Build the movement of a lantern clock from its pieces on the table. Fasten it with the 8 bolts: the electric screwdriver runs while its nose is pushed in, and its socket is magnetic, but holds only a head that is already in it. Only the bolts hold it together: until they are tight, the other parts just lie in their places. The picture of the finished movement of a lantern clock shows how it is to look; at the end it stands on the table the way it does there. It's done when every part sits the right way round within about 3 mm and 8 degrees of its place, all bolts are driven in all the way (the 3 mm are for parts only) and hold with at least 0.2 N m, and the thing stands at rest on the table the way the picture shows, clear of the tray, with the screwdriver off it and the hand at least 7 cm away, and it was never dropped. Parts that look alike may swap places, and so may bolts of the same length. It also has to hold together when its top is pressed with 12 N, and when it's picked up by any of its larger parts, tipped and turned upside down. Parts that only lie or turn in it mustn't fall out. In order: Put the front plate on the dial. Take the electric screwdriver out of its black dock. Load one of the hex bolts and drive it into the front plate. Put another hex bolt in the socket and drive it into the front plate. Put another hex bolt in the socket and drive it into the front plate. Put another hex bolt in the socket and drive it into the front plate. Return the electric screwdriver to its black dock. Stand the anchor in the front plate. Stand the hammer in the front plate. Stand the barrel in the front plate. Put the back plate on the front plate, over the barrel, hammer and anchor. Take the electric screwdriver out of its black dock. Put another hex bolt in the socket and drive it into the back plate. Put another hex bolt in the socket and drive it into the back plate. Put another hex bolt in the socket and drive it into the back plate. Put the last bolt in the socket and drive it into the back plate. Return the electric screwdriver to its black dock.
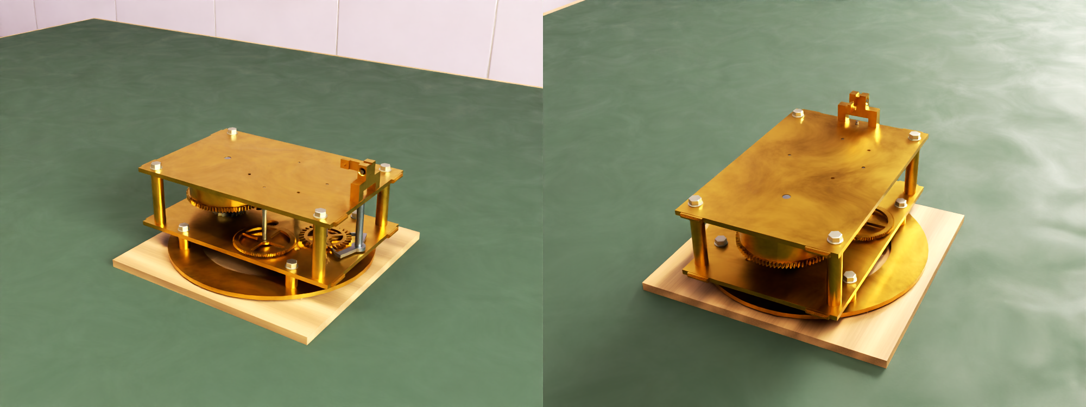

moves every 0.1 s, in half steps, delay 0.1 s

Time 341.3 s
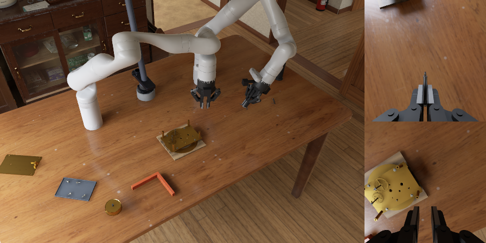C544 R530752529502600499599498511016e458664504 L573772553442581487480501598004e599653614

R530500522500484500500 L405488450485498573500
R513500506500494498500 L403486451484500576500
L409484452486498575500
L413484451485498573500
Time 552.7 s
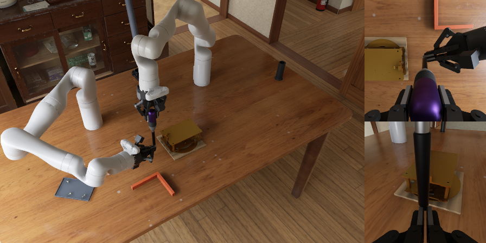C544 R470782493558540571578498437002e348731454 L469735495501600499423500436034e503656566

L500504498500432500500e448506516
L500504498500438500500e452508516
L500504500500460498500
hold
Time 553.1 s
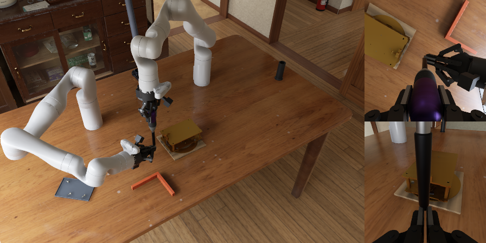C544 R470782492558540571578498437002e348731454 L469735495501600500460500408034e495657569

hold
hold
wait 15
L502500500
L502496500
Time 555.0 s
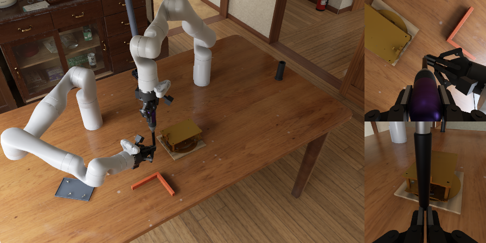C544 R470782493558540571578498438002e348731454 L468735495502600499463500407034e494657569

L504494501
L505494503
hold
L502496500
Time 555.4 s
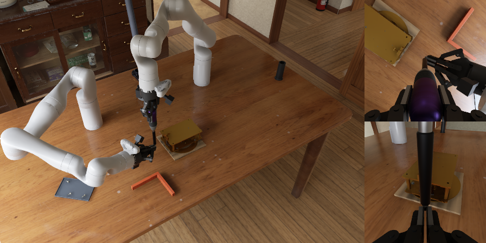C544 R470782492558540571578498438002e348731454 L469734495502600500463500407034e495656569

L500500500
hold
L500500500
L498500500
L500502500500510500500
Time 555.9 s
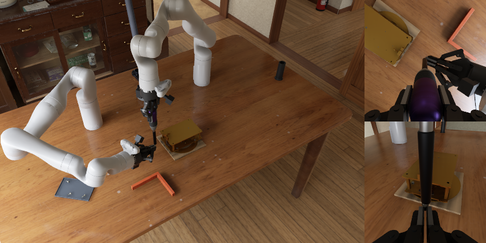C544 R470782492558540571578498438002e348731454 L469735495502600500463500407034e495657569

L500504500500522500500
L502504500500540500500e517498493
L500502502502556500500e533496489
L501502504502566500500e544496485
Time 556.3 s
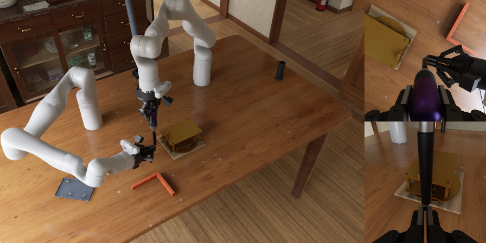C544 R470782492558540571578498438002e348731454 L469735495502600499444500417034e498656568

L501502504500570500500e548498482
L500502502500572502500e549502480
L502502502502570502500e551508476
L502502502502570502500e549512474
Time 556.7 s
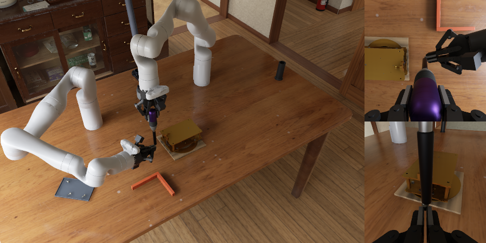C544 R470782492558540571578498438002e348731454 L470735496502600498410501456034e508656564

L502502502500568500500e547514474
L502502502500566500500e544518473
L500502502502544500500
hold
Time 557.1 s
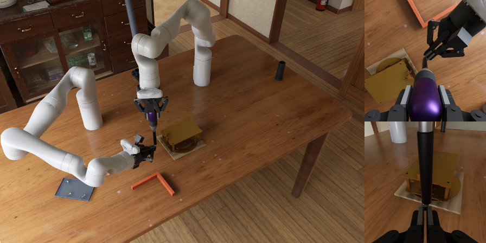C544 R470782493558540571578498438002e348731454 L471735496501600497400501504034e516659560

L500502502500502502500
hold
hold
L498502500502500500500
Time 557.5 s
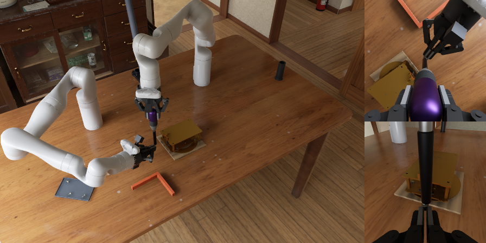C544 R470782492558540571578498438002e348731454 L471735496500600497400500507034e517659560

hold
hold
L500502500
hold
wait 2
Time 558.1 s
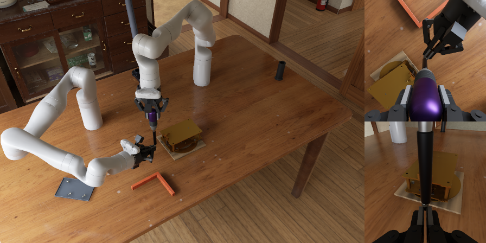C544 R470782492558540571578498438002e348731454 L471735496500600498400501507034e516659560

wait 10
L500492500
L498476500
L498464500
L498456500
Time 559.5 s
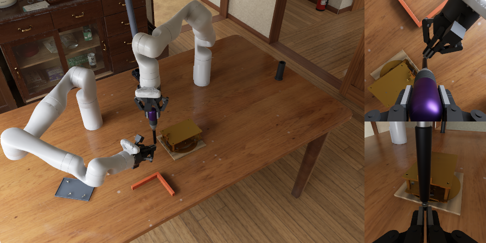C544 R470782492558540571578498438002e348731454 L471732496500600499400500507034e515659560

L500468500
R500502500 L500484500
hold
hold
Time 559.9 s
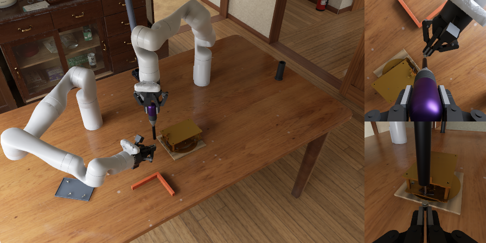C544 R470782492558540571578498438002e348731454 L471728496500600498400500507034e514659560

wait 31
L500500500
L500512498
L497524496
L499532496
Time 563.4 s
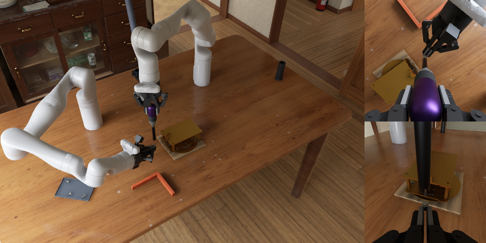C544 R470782492558540571578498438002e348731454 L470730496500600498400501507034e514660560

L499528496
L502516498
L500508500
L500502500
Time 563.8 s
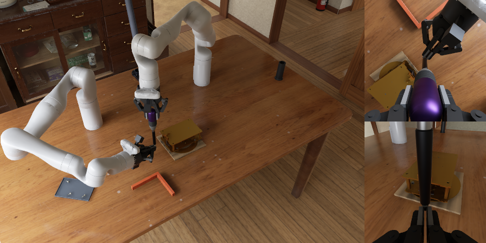C544 R470782492558540571578498438002e348731454 L470735496500600498400500507034e515660559

L500502500500498500500
L500502500500488500500
L500502500500476500500
L500502500500456500500
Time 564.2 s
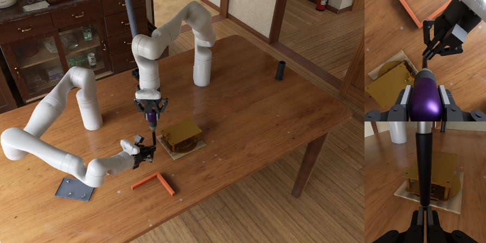C544 R470782492558540571578498437002e348731454 L470735496500600498400500498034e515660559

L498502498500440500500e472488517
L498502498500432498500e457482525
L498500498500430498500e452484528
L500500500498430498500e454484528
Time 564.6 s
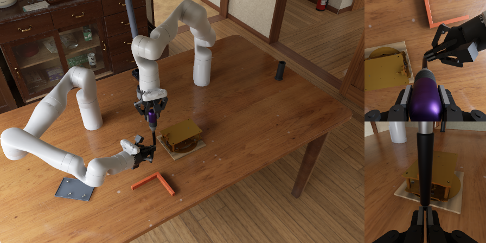C544 R470782492558540571578498437002e348731454 L470735495501600499412500452034e508658563

L500500500498430498500e453492524
L500502500500430498500e451498522
R500498500500498500500 L498500498500432498500e448502518
L500496498500438498500e454506515
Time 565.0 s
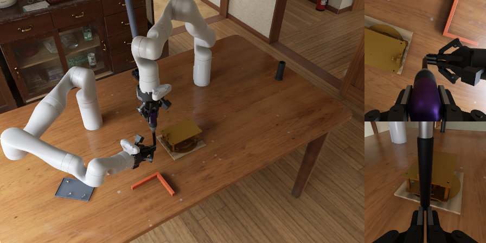C544 R470782492558540571578498438002e348731454 L469736495501600500447500415034e498657568

R500500500 L500498498500462498500
hold
L502498500500498500500
L502498500
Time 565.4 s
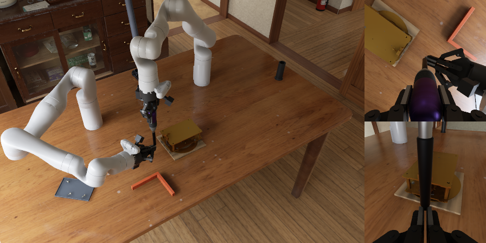C544 R470782492557540571578498438002e349731454 L469736495502600500463501407034e495657568

hold
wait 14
R500502500500500500509
hold
R500500500500500500514
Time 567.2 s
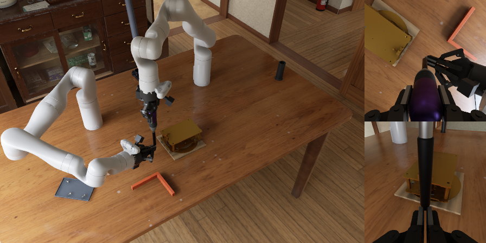C544 R470782492557540571578498438003e349731454 L469736495502600500463501407034e495657568

R500500500500500500504
hold
R500500500 L500494500
L500490500
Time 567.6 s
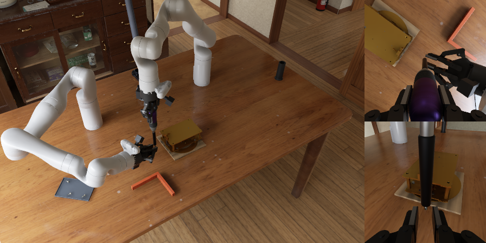C544 R470782492557540571578498438010e349731454 L469736495502600500463501407034e495657568

L500482500
L500478500
L500472500
L500472500
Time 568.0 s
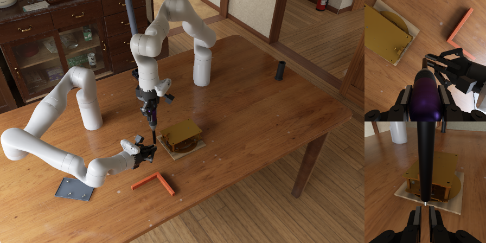C544 R470782493557540571578498438010e349731454 L469732495502600500463501407034e495657568

L500478500
L500488502
hold
L500498500
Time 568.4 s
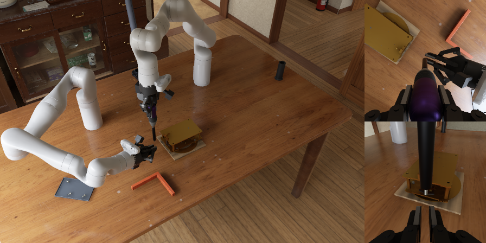C544 R470782492557540571578498438010e349731454 L469728495502600500463501407034e496658568

hold
hold
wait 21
R487500494499504508500 L511496504
R469500485499508520500 L526494508
